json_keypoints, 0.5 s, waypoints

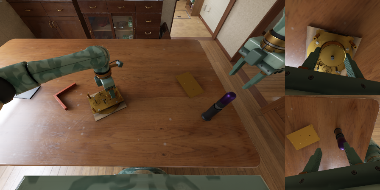R 436 -345 249, 0 0 -100, -97 -25 0, 56. L 513 165 73, 0 0 -100, -88 -48 0, 60. Base. Head 0 55. Camera 166 0 535, 57 0 -82, 0 -100 0
{"right": {"points": [436.3, -345.3, 369.0, 473.1, -335.2, 248.9, 399.1, -354.2, 249.0]}, "left": {"points": [513.6, 165.2, 193.1, 478.1, 146.0, 73.1, 548.5, 184.9, 73.1]}, "base": [0.0, 0.0, 0.000], "head": [-0.001, 0.960]}

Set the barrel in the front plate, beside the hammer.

{"right": {"points": [436.1, -345.5, 369.0, 472.9, -335.4, 249.0, 398.9, -354.4, 249.0]}, "left": {"points": [513.7, 165.3, 189.2, 482.9, 148.3, 69.2, 544.3, 182.3, 69.2]}, "base": [0.0, -0.1, 0.000]}
